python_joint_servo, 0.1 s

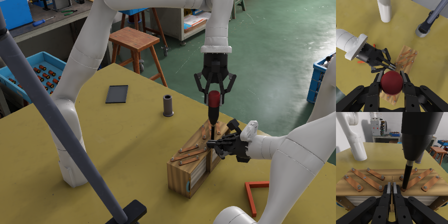R joints -10 50 -16 121 -76 58 -13, 388 -31 144, -13 92 -36, 99 14 0, 4. L joints 25 33 -3 69 -25 92 -62, 415 -5 306, -40 -30 -87, -59 81 0, 35. Camera -348 -544 945, 57 56 -60, 68 -73 -4
right.servo_j([-0.171, 0.875, -0.287, 2.117, -1.324, 1.014, -0.230])
right.gripper.move(0.004)
left.servo_j([0.438, 0.580, -0.057, 1.200, -0.434, 1.605, -1.079])
left.gripper.move(0.035)

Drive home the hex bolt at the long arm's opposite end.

right.servo_j([-0.167, 0.880, -0.283, 2.120, -1.327, 1.001, -0.221])
right.gripper.move(0.007)
left.servo_j([0.439, 0.581, -0.055, 1.203, -0.430, 1.602, -1.079])
left.gripper.move(0.021)
